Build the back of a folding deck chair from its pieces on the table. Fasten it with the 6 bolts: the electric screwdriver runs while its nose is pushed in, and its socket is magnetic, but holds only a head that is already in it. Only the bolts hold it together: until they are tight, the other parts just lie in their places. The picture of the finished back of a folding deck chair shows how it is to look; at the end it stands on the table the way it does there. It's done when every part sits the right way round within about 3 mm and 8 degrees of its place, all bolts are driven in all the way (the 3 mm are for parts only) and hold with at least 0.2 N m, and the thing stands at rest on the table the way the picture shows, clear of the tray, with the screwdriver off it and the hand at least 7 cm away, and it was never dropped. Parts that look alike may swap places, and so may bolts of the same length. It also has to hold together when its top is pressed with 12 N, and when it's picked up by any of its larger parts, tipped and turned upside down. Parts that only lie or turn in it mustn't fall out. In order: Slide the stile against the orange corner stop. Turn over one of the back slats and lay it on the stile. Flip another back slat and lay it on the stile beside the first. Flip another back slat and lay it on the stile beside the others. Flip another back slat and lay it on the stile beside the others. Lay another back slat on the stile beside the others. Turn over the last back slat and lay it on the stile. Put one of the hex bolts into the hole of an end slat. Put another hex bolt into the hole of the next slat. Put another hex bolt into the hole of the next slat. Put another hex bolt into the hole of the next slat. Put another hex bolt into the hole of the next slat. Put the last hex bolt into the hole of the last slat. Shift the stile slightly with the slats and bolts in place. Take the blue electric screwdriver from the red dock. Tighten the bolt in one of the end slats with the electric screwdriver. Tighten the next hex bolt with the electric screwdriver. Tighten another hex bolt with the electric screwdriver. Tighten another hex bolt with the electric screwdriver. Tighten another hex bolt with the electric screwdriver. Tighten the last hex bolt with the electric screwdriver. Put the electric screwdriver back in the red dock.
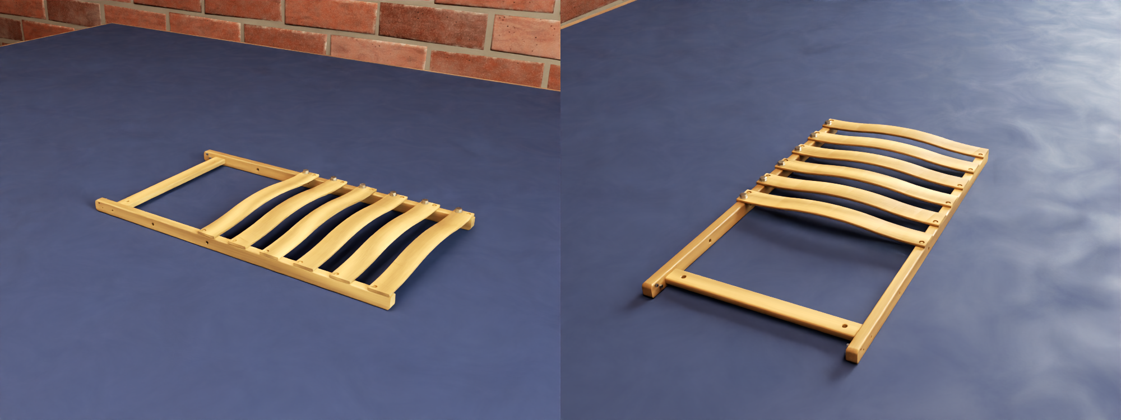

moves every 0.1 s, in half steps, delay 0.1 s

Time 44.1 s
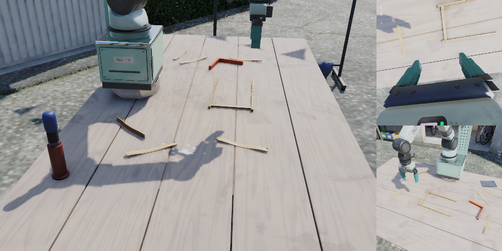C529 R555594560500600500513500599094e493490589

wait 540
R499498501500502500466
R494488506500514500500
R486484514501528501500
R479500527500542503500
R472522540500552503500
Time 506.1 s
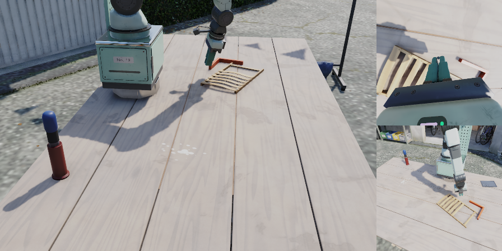C529 R523646651477596517484479597006e519513617

R582502415489540517500
R579504415489538517500
R575508416492538517500
R575510416493540518500
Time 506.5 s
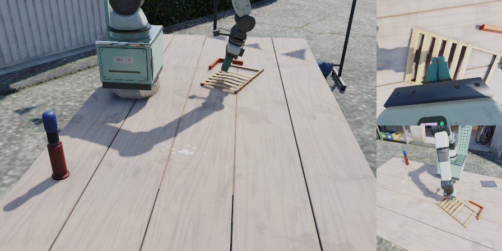C529 R539646634470594517515487598006e523519607

R568512421493538521500
R559518426494534520500
R546524439496528518500
R528530463499522513500
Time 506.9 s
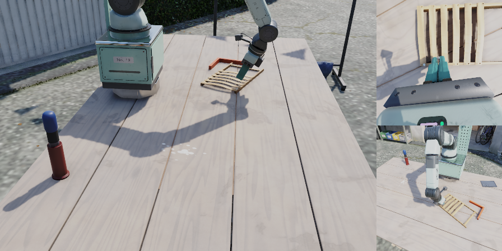C529 R553648617461590522542496591006e528530598

R511528486499512507500
R504516496
hold
R500500500500500500500
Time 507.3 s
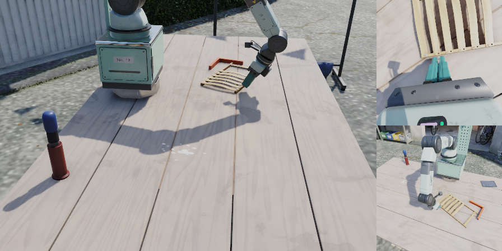C529 R557653612458587525551500586006e530539596

hold
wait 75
R499500501
R494500503
R492500506
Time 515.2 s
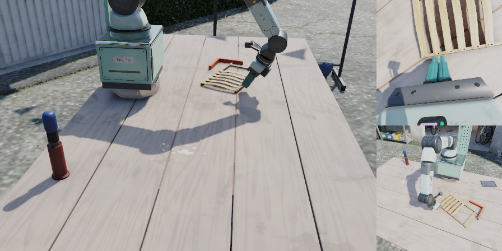C529 R557654612458587525551500586006e530539596

R490500507
R490500507
R492504506
R496506501
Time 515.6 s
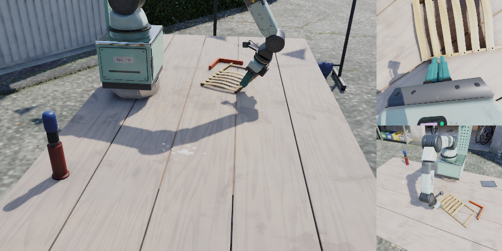C529 R555654613458587525551500586006e530538596

R499508501
R500506503
R500506503
R499504501
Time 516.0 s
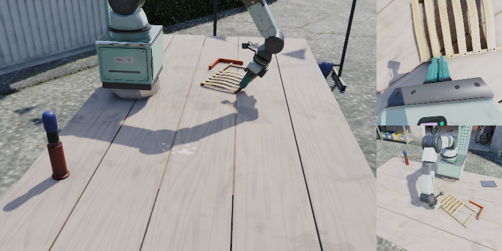C529 R555655614458587525551500586006e530539596

R500504500
R500504500
R500504500
R500500500
hold
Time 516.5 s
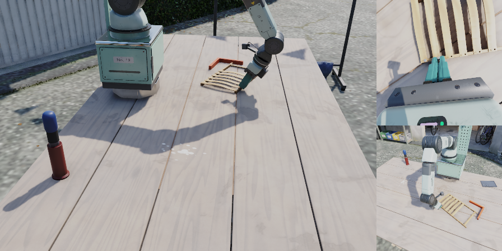C529 R555656614457587525551500586006e531539596

hold
hold
hold
hold
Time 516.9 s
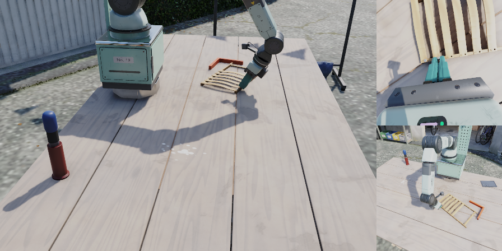C529 R555656614458587525551500586006e531539596

hold
hold
hold
hold
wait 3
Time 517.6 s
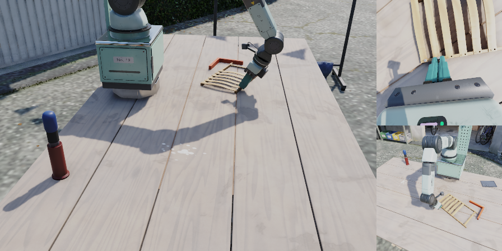C529 R555656614458587525551500586006e531539597

hold
hold
hold
hold
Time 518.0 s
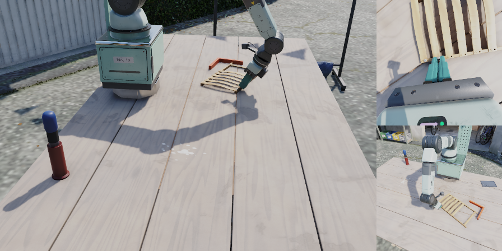C529 R555656614458587525551500586006e531539597

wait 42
R501500499
R503502497
hold
R503502500
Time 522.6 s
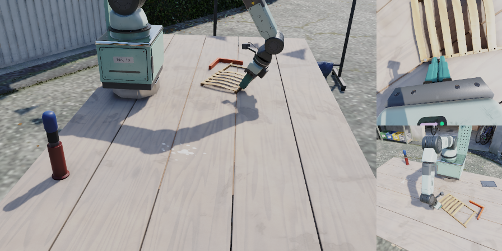C529 R555656614458587525551500586006e531539596

hold
hold
R500502500
R499500499
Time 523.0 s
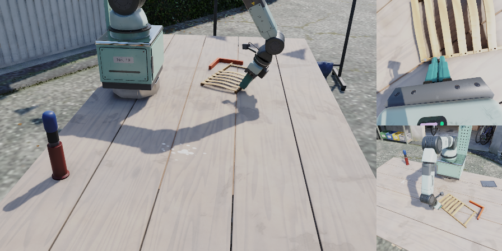C529 R555656614457587525551501586006e531540596

hold
hold
R501502501
R500502503
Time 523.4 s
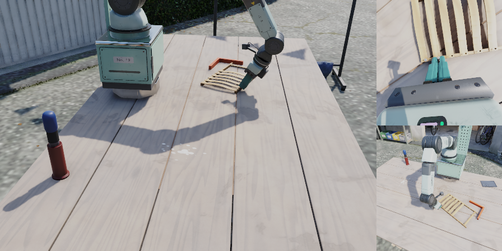C529 R555656613458587525551500586006e531539596

R501502504
R500500503
R500502500
R497502497
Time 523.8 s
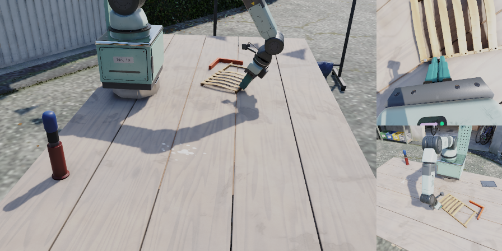C529 R555656614458587525551500586006e531540597

hold
hold
R500502500
hold
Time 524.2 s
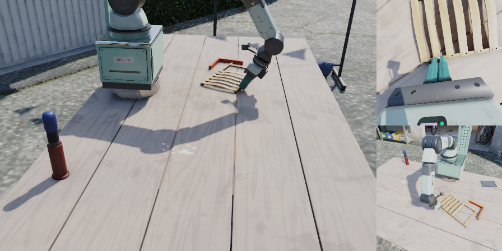C529 R555656614458587525551500586006e531540596

hold
hold
hold
Re500498511
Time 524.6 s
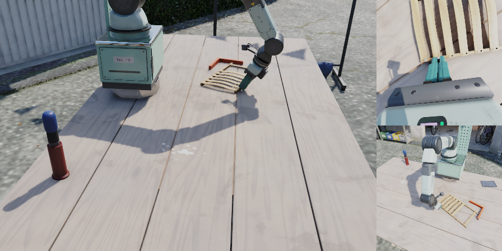C529 R555656614458587525551500586006e531540596

hold
hold
R500500500
hold
hold
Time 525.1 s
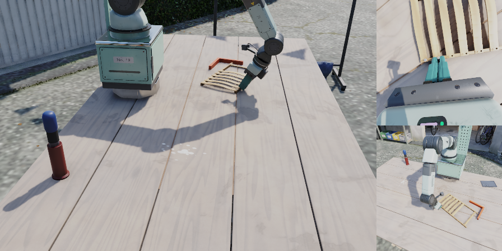C529 R555656614458587525551500586006e531540598

hold
hold
hold
hold
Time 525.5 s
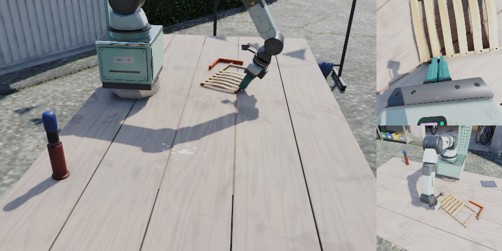C529 R555656614458587525551500586006e531540598

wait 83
R501498501
hold
R500500500500500500505
R500500500
hold
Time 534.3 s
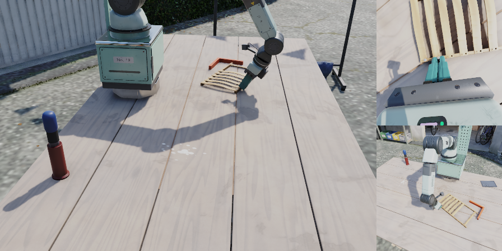C529 R555656614458587525551500586007e531539598

hold
hold
R500488500497502500500
R500474503493504501500
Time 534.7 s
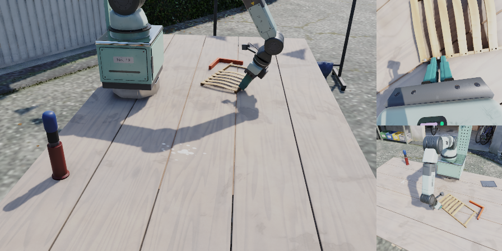C529 R555656614458587525551501586011e531540598

R489466517483506503500
R469468540476508504505
R452474557469512503500
R439480564466512503500
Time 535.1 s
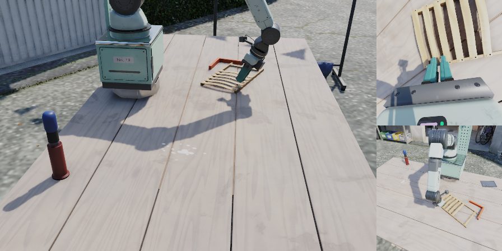C529 R551649619457589515556513582011e529532606

R430484571465512502500
R428486572465512502497
R428488575466512500500
R430488574469512497500
